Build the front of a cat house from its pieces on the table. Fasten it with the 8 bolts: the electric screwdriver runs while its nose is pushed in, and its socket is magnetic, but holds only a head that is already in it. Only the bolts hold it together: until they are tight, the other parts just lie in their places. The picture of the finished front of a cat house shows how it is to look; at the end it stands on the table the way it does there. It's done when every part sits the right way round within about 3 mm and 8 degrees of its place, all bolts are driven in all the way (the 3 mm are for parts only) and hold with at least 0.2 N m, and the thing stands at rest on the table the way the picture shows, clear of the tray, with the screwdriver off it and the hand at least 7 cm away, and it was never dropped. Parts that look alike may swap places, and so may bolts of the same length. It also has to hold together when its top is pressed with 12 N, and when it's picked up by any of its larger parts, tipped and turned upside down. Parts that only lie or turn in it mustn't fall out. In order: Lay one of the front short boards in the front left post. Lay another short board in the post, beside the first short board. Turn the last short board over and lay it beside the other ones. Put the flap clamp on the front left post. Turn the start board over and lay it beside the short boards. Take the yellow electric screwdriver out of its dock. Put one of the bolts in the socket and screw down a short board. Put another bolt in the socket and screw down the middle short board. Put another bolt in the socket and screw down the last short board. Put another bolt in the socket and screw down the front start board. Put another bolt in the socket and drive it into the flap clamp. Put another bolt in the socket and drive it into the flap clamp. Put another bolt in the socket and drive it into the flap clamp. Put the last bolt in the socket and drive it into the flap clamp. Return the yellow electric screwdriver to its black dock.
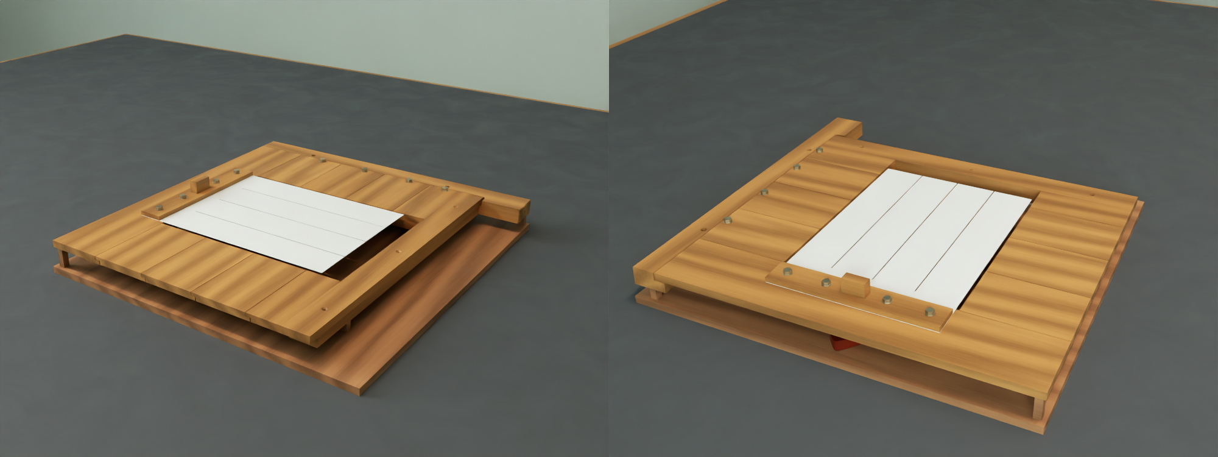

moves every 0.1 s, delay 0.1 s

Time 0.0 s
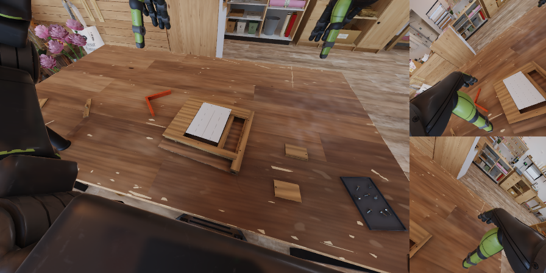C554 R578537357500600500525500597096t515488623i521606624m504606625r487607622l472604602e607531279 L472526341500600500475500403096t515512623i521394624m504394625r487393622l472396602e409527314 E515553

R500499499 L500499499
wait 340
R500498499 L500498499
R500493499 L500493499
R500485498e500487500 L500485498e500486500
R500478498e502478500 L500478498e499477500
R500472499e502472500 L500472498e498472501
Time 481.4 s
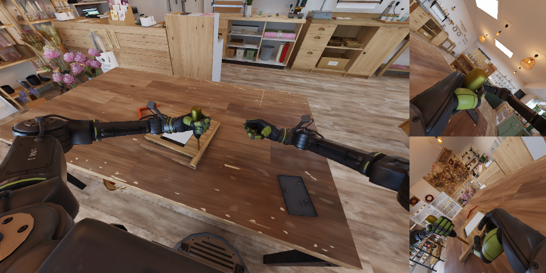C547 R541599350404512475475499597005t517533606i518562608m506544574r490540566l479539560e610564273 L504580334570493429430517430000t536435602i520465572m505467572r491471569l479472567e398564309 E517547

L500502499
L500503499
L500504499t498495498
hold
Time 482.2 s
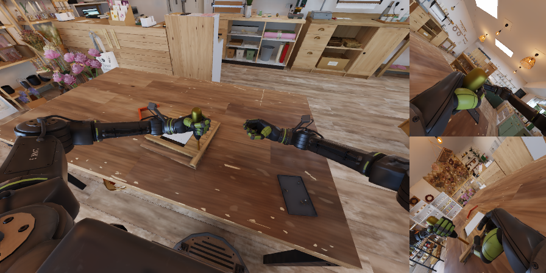C547 R541599351404512475475499597005t517533606i518562608m506544574r490540566l479539560e610564273 L504581334570494429430517430000t537435602i520465572m506467572r491471569l480472567e398565310 E517547

hold
hold
hold
Lt497494497
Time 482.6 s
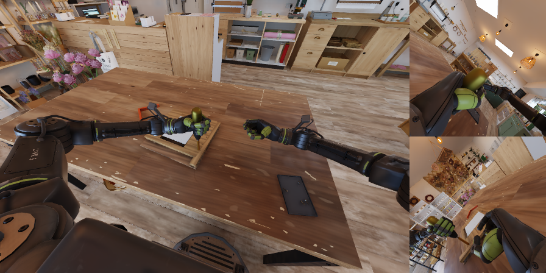C547 R541599351404512475475499597005t517533606i518562608m506544574r490540566l479539560e610564273 L504581334570494429430517430000t537435602i520465572m506467572r491471569l480472567e398565310 E517547

L500503500
hold
hold
hold
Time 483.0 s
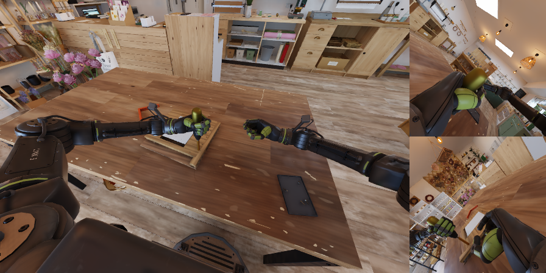C547 R541599351404512475475499597005t517533606i518562608m506544574r490540566l479539560e610564273 L504582334570494429430517430000t537435602i520465572m506467572r491471569l480472567e399565310 E517547

hold
Ll498489481
Lt497494496
hold
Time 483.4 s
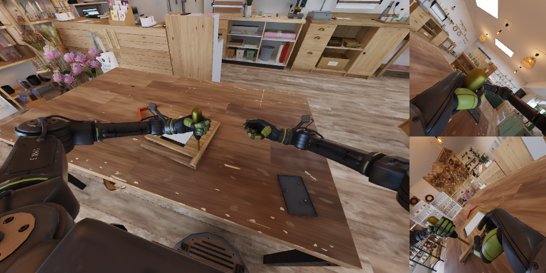C547 R541599351404512475475499597005t517533606i518562608m506544574r490540566l479539560e610564273 L504582334570494429430517430000t537435602i520465572m506467572r491471569l479472567e399565310 E517547

hold
Ll499489481
L499503500
hold
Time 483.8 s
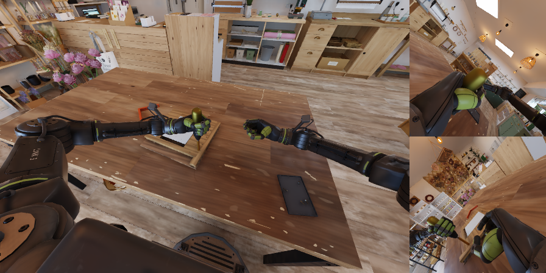C547 R541599351404512475475499597005t517533606i518562608m506544574r490540566l479539560e610564273 L504582334570494429430517430000t536435602i520465572m506467572r491471569l479472567e399565310 E517547

hold
hold
hold
L500502499
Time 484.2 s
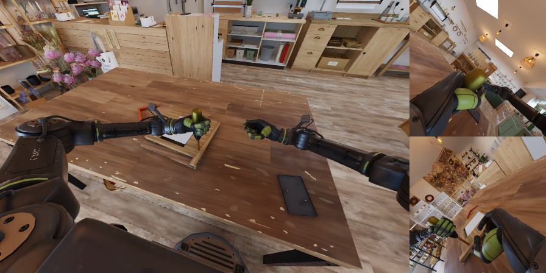C547 R541599351404512475475499597005t517533606i518562608m506544574r490540566l479539560e610564273 L504582334570494429430517430000t536435602i520465572m506467572r491471569l480472567e399565310 E517547

Li501492482
Lm499489484
L500502500
hold
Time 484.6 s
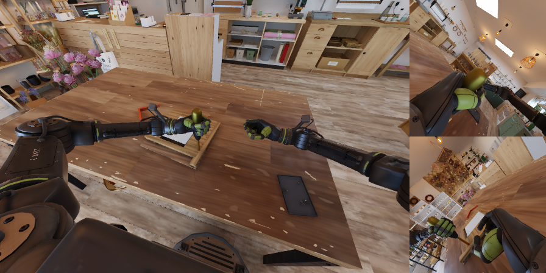C547 R541599351404512475475499597005t517533606i518562608m506544574r490540566l479539560e610564273 L504582334570494429430517430000t536435602i519465572m505467572r491471569l479472567e399565310 E517547

Lm500489484
L499502500
hold
hold
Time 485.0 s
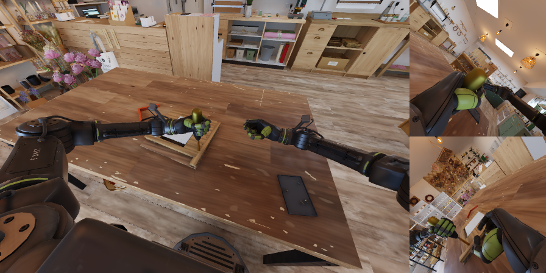C547 R541599351404512475475499597005t517533606i518562608m506544574r490540566l479539560e610564273 L504582334570494429430517430000t536435602i519465572m505467572r491471569l479472567e399565310 E517547

hold
L500502500
Li502492483
L500502499
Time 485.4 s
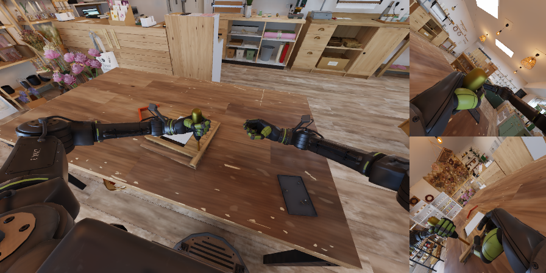C547 R541599351404512475475499597005t517533606i518562608m506544574r490540566l479539560e610564273 L504583335570494429431517430000t536435602i519465572m505466572r491471569l479472567e399565310 E517547

hold
hold
hold
hold
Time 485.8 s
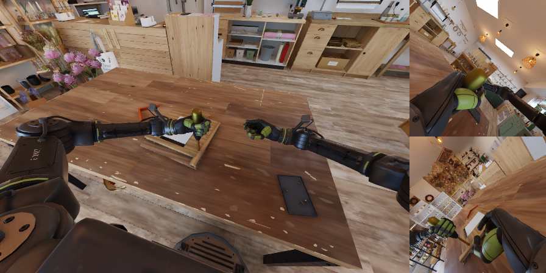C547 R541599351404512475475499597005t517533606i518562608m506544574r490540566l479539560e610564273 L504583334570494429430517430000t536435602i519465572m505466572r491471569l479472567e399565310 E517547

hold
Lt498494497
hold
Lm500489483e498537487
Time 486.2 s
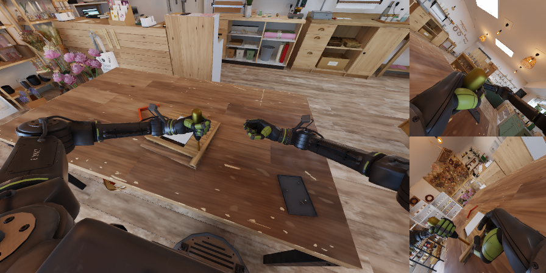C547 R541599351404512475475499597005t517533606i518562608m506544574r490540566l479539560e610564273 L504583334570494429430517430000t536435602i519465572m505466572r491471569l479472567e399565310 E517547

hold
hold
L499502500l499489480
hold
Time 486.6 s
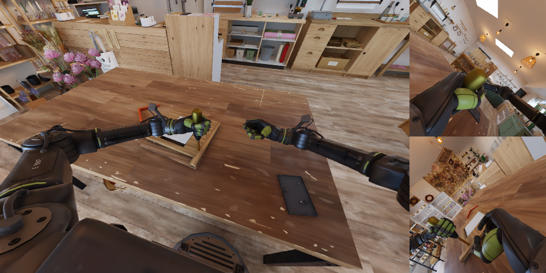C547 R541599351404512475475499597005t517533606i518562608m506544574r490540566l479539560e610564273 L504582334570494429430517430000t537435602i519465572m506466572r491471569l479472567e398574306 E517547

hold
hold
hold
hold
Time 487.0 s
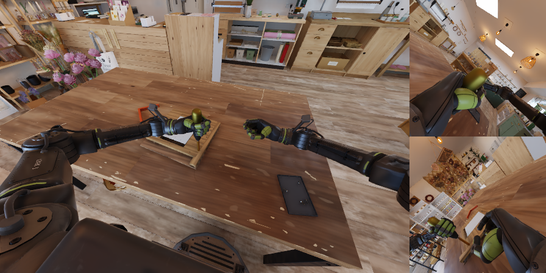C547 R541599351404512475475499597005t517533606i518562608m506544574r490540566l479539560e610564273 L504583334570494429430517430000t537435602i520465572m506466572r491471569l480472567e398574306 E517547

hold
hold
hold
hold
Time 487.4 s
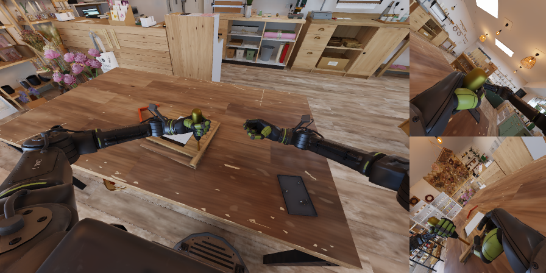C547 R541599351404512475475499597005t517533606i518562608m506544574r490540566l479539560e610564273 L504583334570494429430517430000t537435602i520465572m506466572r491471569l480472567e398574306 E517547

hold
hold
hold
hold
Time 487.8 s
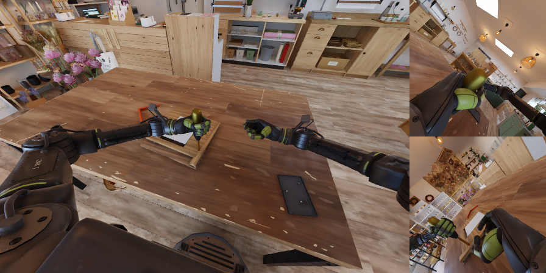C547 R541599351404512475475499597005t517533606i518562608m506544574r490540566l479539560e610564273 L504583334570494429430517430000t537435602i520465572m506466572r491471569l480472567e398574306 E517547

hold
Lt497494496
hold
Li502492483
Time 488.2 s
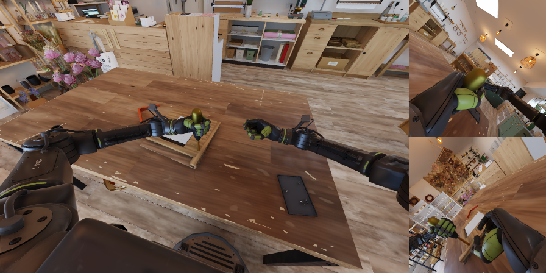C547 R541599351404512475475499597005t517533606i518562608m506544574r490540566l479539560e610564273 L504583334570494429430517430000t537435602i519465572m506466572r491471569l480472567e398574306 E517547

hold
hold
hold
hold
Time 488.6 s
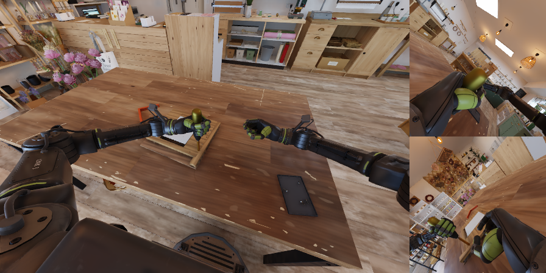C547 R541599351404512475475499597005t517533606i518562608m506544574r490540566l479539560e610564273 L504583334570494429430517430000t536435602i520465572m506466572r491471569l480472567e398574306 E517547

hold
hold
Lm499489483
hold
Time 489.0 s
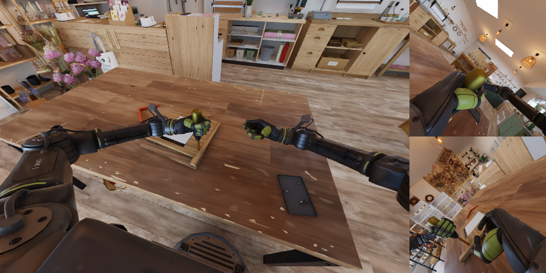C547 R541599351404512475475499597005t517533606i518562608m506544574r490540566l479539560e610564273 L504583334570494429430517430000t536435602i520465572m506466572r491471569l480472567e398574306 E517547

hold
hold
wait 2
L500501500m500489483
L500500501499498500500
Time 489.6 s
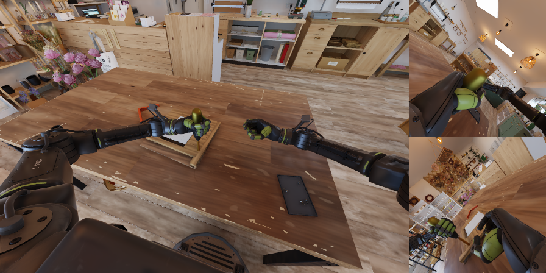C547 R541599351404512475475499597005t517533606i518562608m506544574r490540566l479539560e610564273 L504583334570494429430517430000t536435602i520465572m505466572r491471569l480472567e398574306 E517547

L501498501500496500500
L501496500500496499500t498495497
L500494500l498489480
L500491500500499500500
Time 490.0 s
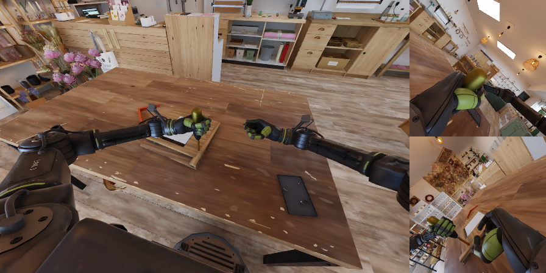C547 R541599350404512475475499597005t517533606i518562608m506544574r490540566l479539560e610564273 L505582335573493432434517427000t536435602i520465572m505467572r491471569l479472567e397574305 E517547

L500490499
L500493498
L500497498501500500500
hold
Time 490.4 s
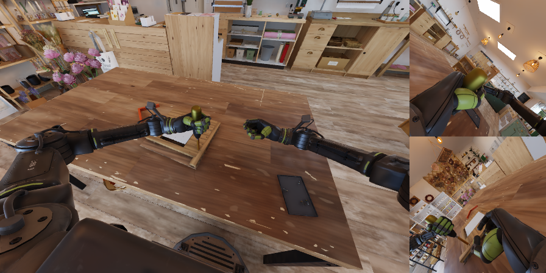C547 R541599350404512475475499597005t517533606i518562608m506544574r490540566l479539560e610564273 L504579335573493432434517427000t537435602i520465572m505467572r491471569l479472567e396573305 E517547

L501498499l499489480
hold
hold
hold
L500493499
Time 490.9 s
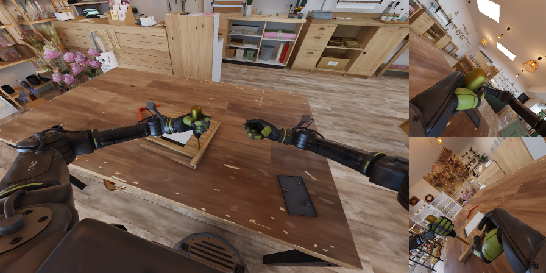C547 R541599350404512475475499597005t517533606i518562608m506544574r490540566l479539560e610564273 L505579335573492432434517427000t537435602i520465572m505467572r491471569l479472567e396573305 E517547

L500487499
L500476499
Rt501504500i501495500 L500468499
R500498496501499500500t501501499i500498499 L500469499
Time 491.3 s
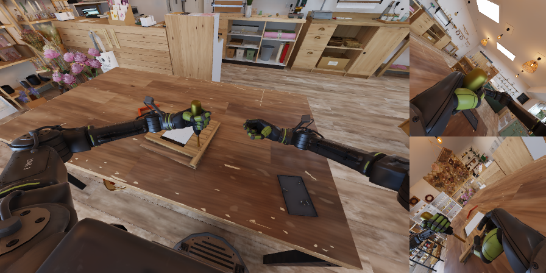C547 R541599350404512475475499597005t517533606i518562608m506544574r490540566l479539560e610564273 L504572335573492432434517427000t537435602i520465572m505467572r491471569l479472567e395571305 E517547

R499498493503496499500t501504498i501496498m500500497r500501498l500500498 L501478498
R498497487507493498500t500504498i500497498r500500497 L501489498
R497495482510490498500m500500497r500500497l501500497 L500497498
R497495478512488498500t500502500m500500497r500500497 L500500499
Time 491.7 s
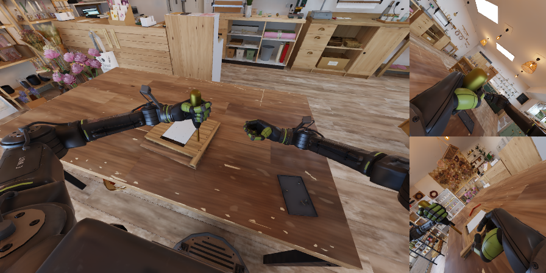C547 R540599346406516469468493594000t518538604i519557606m507544571r490540564l479539558e611564273 L505565335573493432434517427000t537435602i520465572m505467572r491471569l479472567e394567305 E517547

R497496476513486498500t500501500i500499500m500500497r500500497l501501497
R499497476513486498500t500501500i500498500m500500497r500500497
R500498476513486497500t500502500m500500497r500500497l500500498 Li503492483
R502499476513486497500i500498500m500500497r500500497l500500498 Lt497495497
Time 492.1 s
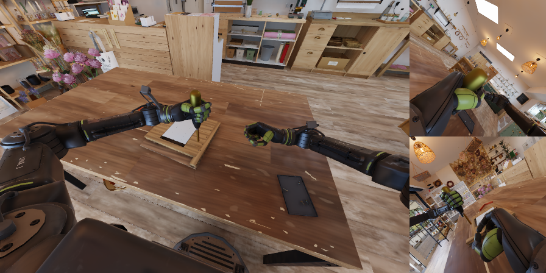C547 R539598336414526455450477583000t518539604i519555606m507544568r490540560l480540555e611563272 L504566335573492432434517427000t537435602i520465572m505467572r491471569l479472567e394567305 E517547

R503500476513486497500t500497502i500502502m500500503r500500503l500500502
R505502477512486498500l500500503 Lr499487481l500489480
R506503478512486498500 Lt497494497
R506504478513486497500m500500505r500500502l500500502
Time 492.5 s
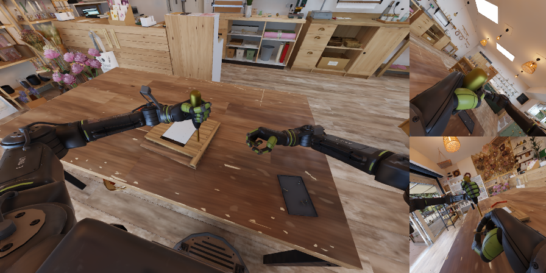C547 R541599326426539445433466566000t518537606i519556608m507544570r491540562l479539556e612562272 L504566335573492432434517427000t536435601i520465572m505467572r491471569l480472567e394567305 E517547

R507504479513486497500r500500502l500500502 Ll499489480
R508506480513485498500
R509507481513485498500r499500502l500500502 Li502492483m500489482
R511507482513486497500
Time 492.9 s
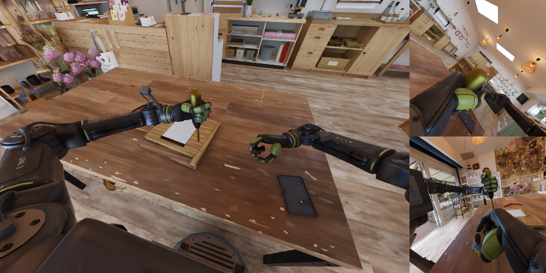C547 R545603317440553440420458542000t518536606i519557608m507543574r491540564l479539558e612561272 L504566335573492432434517427000t537435602i520465572m505467572r491471569l480472567e394567305 E517547

R512507483513486497500e500493501
R513508484513486497500 Ll499489481
R513509485513486497500
R515509487513486497500 Lm500489483
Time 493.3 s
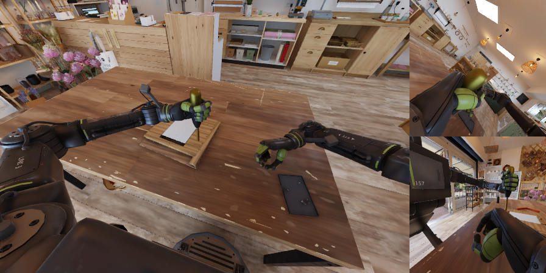C547 R551606310455567441412456517000t518536606i519557608m507543574r490540566l479539559e612558272 L505564335573492432434517427000t537435602i520465572m506467572r491471569l479472567e394567305 E517547

R516510488512486498500
R516510490513486498500
R516511492513486497500
R516510494513486497500
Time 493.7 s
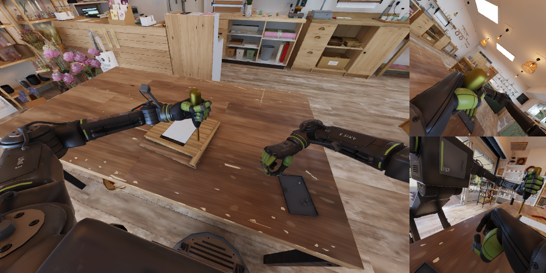C547 R558611306469579447410458490000t518536606i519557608m507543574r490540566l479539559e612557272 L504564335573492432434517427000t537435602i520465572m506467572r491471569l479472567e394567305 E517547

R516510496513486497500
R517510497513486497500
R518510498513486497500
R518510500513486497500 Ll498489481
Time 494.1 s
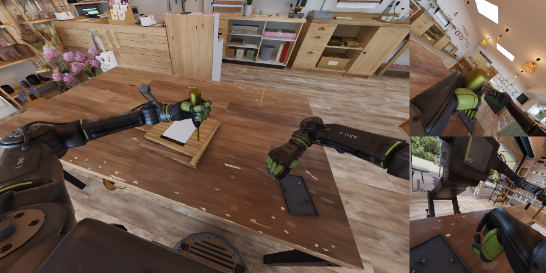C547 R566617306483589458413466464000t518536606i519557608m507543574r490540566l479539559e612555272 L504564335573492432434517427000t537435602i520465572m506467572r491471569l479472567e394567305 E517547

R517511501512487497500
R514512501510489498500
R510513501508492499500 Li501492483r498487481l499489481
R506511500504495499500 Lt498494496
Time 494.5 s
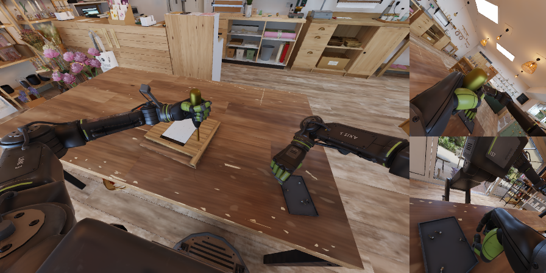C547 R573622307492595471420477444000t518536606i519557608m507543574r490540566l479539559e612555272 L504564335573492432434517427000t537435602i520465572m506467572r491471569l479472567e394567305 E517547

R503508500502498499500
R500504499e497499503
hold
hold
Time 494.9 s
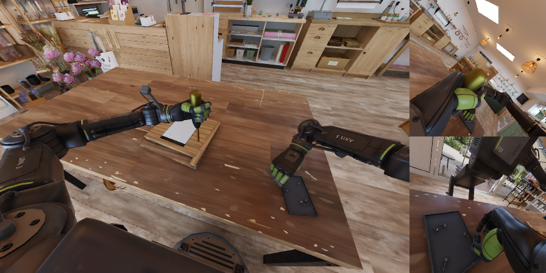C547 R574627307494596474422479441000t518536606i519557608m507543574r490540566l479539559e612557273 L504566335573492432434517427000t537435601i519465572m506467572r491471569l479472567e394568305 E517547

hold
Lt497494497
Li502492483
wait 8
Lm500489484
hold
R501500498
R503503495501498499500
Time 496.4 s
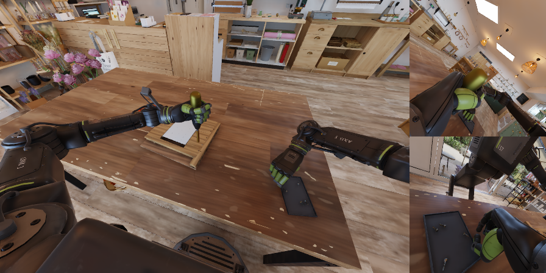C547 R574628307494596474422479441000t518536606i519557608m507543574r490540566l479539559e612557273 L504567335573492432434517427000t536435602i519465572m506467572r491471569l479472567e394568305 E517547

R505507492502495498500
R506509491502495497500 Lr499486482
R505510491502496497500
R503508494
